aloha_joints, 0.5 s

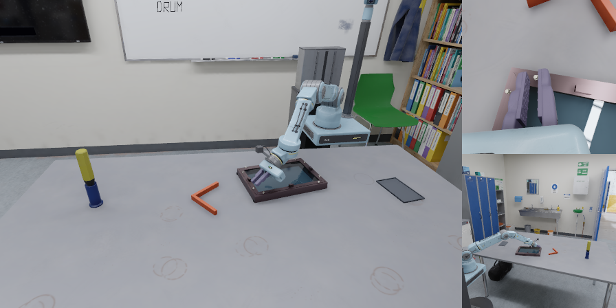R joints 40 67 5 56 -104 26 -83, 677 -567 821, 42 -76 -50, -87 -49 2, 12. Torso joints 430. Base. Camera 1537 -765 1414, -87 11 -48, 12 99 0
[0.705, 1.177, 0.096, 0.976, -1.820, 0.452, -1.443, 0.17, 0.430, 0.000, 0.000, 0.000]

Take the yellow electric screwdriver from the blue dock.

[0.681, 1.045, 0.131, 1.085, -1.662, 0.526, -1.605, 0.72, 0.430, 0.000, 0.000, 0.000]
